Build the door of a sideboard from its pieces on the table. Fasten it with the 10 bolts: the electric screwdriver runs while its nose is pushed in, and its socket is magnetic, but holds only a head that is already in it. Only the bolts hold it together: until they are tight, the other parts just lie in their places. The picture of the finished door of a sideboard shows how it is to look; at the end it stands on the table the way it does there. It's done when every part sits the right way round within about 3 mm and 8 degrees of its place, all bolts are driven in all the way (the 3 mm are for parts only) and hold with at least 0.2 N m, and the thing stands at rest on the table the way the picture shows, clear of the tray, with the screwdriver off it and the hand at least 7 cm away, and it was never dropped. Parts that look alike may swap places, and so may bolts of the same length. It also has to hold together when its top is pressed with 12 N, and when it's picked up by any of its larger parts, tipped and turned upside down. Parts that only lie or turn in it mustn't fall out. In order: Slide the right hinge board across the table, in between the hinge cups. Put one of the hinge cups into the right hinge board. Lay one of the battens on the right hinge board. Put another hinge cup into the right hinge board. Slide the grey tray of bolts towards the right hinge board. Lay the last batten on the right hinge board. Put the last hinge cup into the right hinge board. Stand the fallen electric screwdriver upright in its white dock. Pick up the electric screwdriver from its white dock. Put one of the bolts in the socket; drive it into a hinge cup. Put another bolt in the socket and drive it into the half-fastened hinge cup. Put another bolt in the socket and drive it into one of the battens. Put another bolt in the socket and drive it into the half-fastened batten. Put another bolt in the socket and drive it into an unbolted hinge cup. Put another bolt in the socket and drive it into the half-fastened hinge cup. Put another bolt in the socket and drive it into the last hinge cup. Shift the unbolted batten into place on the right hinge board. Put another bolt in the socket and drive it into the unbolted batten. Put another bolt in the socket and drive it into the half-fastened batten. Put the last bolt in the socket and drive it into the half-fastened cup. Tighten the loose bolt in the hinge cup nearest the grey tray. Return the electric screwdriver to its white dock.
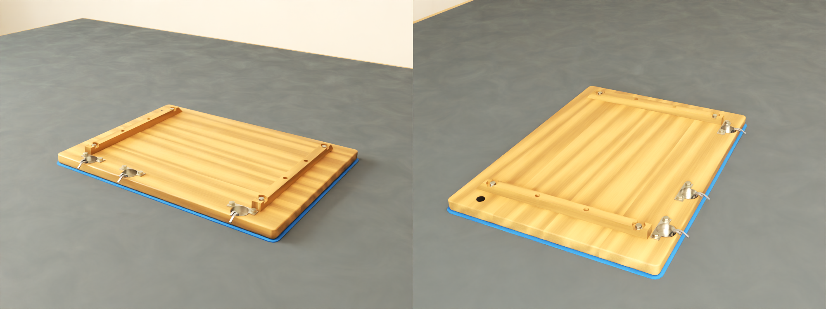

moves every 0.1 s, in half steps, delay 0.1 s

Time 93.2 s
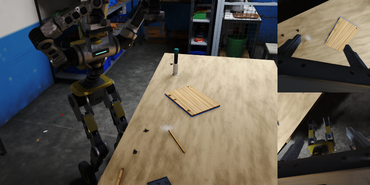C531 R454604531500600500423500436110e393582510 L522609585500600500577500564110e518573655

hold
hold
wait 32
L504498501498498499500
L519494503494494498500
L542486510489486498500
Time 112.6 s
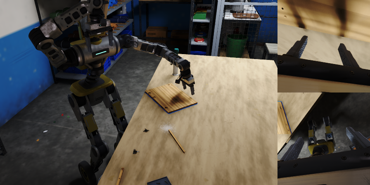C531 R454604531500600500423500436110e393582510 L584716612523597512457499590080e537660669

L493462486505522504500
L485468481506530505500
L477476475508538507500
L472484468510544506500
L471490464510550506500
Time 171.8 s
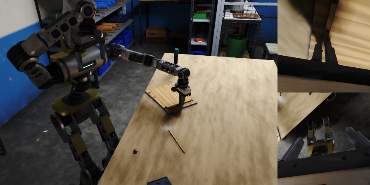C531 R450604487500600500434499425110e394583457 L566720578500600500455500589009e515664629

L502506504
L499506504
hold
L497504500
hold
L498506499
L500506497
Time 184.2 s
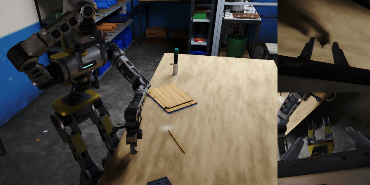C531 R451604487499600500434499425110e394583457 L489720476500600501515499599045e501667547

L500514500
L500508500
hold
L500500500500500500485
hold
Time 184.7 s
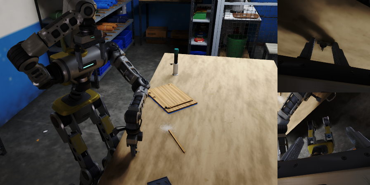C531 R451604487499600500434499425110e394583457 L489723476500600500515500599045e501668547

hold
hold
L500500500500500500490
L500500500500500500490
L500500500500500500490
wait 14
L500496500
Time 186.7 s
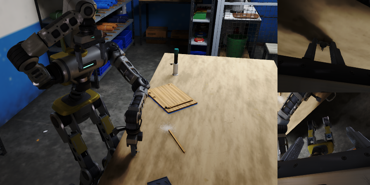C531 R451604487499600500434499425110e394583457 L489723476500600500515500599032e501668547

L500490500
L500482500
L500474500
L500464500
L502456501
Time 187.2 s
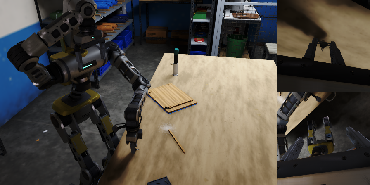C531 R451604487499600500434499425110e394583457 L489718476500600500515500599032e501667547

L500452500
L500454500500500500500
L500460500
L501468498
L500476500
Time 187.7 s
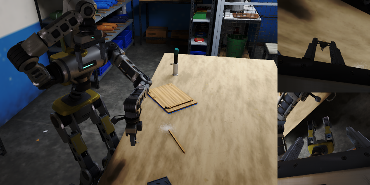C531 R451604487499600500434499425110e394583457 L489706476500600500515500599032e503663546

L500486500
L500494500
hold
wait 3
R502500501 L502500501 B500500504
R506500502500498500500 L508500507500498500500 B500500513
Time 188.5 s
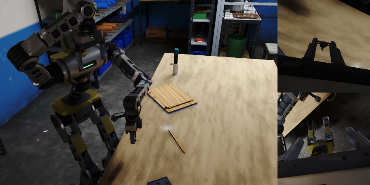C531 R451604487499600500434499425110e394583457 L489704476500600500515500599032e504661545

R515500508500494500500 L518500516500494500500 B500500526
R523500513500492500500 L527502524500492500500 B500500538
R528500517500490500500 L529500531500490500500e525502530 B500500549
R524500518500490500500 L526500531500490500500 B500500558
R521500518500492500500 L523500528500490500500 B500500565
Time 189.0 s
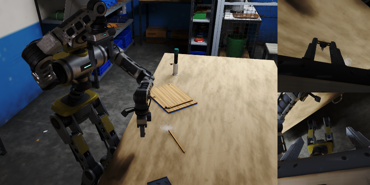C531 R463604494500600500448499415110e410582458 L503704491500600500499500600032e508662561

R518500516500492500500 L517500526500492500500 B500500571
R512500513500494500500 L513500522500494500500 B500500575
R508500509500496500500 L508500518 B500500576
R505500507 L504500511500498500500 B500500575
R502500501 L500500503 B500500573
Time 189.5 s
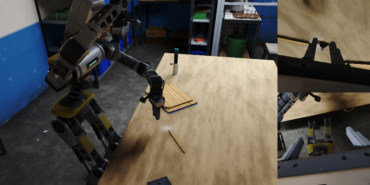C531 R482604516499600500479499402110e442582466 L522704526500600500465500594032e506664595

R498500496 L498500496 B500500569
R497500492500502500500 L498500487502502501500 B500500562
R493500486500504500500 L496500480502504501500 B500500553
R492500482500506500500 L496498475501506498500 B500500544
R490500478500508500500 L498498469500508497500 B500500533
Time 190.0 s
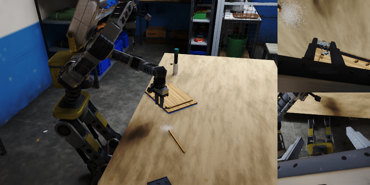C531 R491604534499600499503499400110e465582476 L527704552499600500444499583032e496663615

R490500475500510500500 L498500463500510500500 B500500521
R490500472500510500500e481500476 L496502459500510500500 B500500509
R491500471501510498500 L496500459500510500500
R491500476500508500500 L495498466500508500500
R493500486500506500500 L497500479500506500500
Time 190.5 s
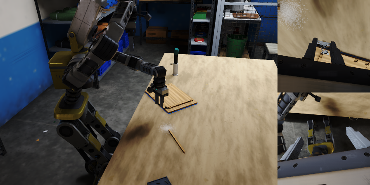C531 R491604533500600499501499400110e467583474 L527704551500600501445500584032e492662613

R497500495 L499500492
hold
L498500499
hold
R500500500
hold
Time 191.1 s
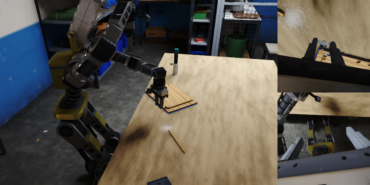C531 R490604531500600499498499400110e466583472 L526704548500600501448500585032e492661610

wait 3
L500500503500502500500
L500500506500506500500
L499498510500512500500
L497498516500520500500
L497498521500530500500
L496498529500540500500
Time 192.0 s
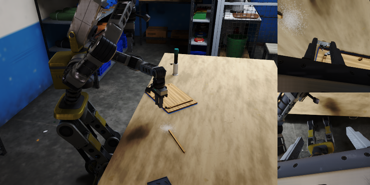C531 R490604531500600499498499400110e466583472 L526703550500600500456500590032e493661612

L497498534500546500500
L497498537502550501500
L497498540502554501500
L494498540500556500500
L494500543500556500500
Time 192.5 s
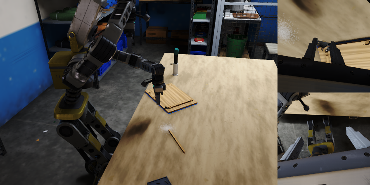C531 R490604531500600500498500400110e466583472 L525703559500600501499499600032e493661622

L494500543502556501500
L496502541502556501500
L496502541500556500500e496488544
L494502543500556500500
L494504543500556500500
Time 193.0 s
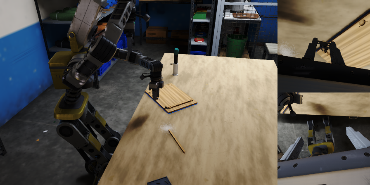C531 R490604531500600500498500400110e466583472 L523703571501600500550499586032e491659635

L494506543502556501500
L493506542502556501500
L494506540499556502500
L496506541500556500500
L494508543500556500500
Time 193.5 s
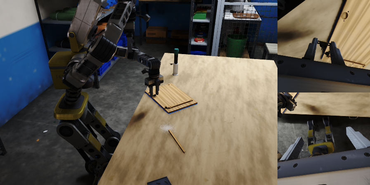C531 R490604531500600500498500400110e466583472 L521704582500600500587500548032e488658646

L496508541500556500500
L496510541502556501500
L494510543500556500500
L494512543500556500500
L494512543500556500500
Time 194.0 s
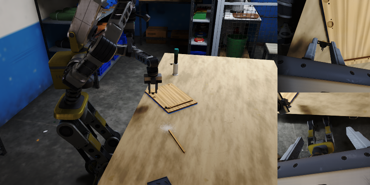C531 R490604531500600500498500400110e466583472 L520707594500600500600500497032e483656656

L496514541500556500500
L496514541500556500500
L496514541500556500500e481486531
L496514541500556500500
L495514539500554500500
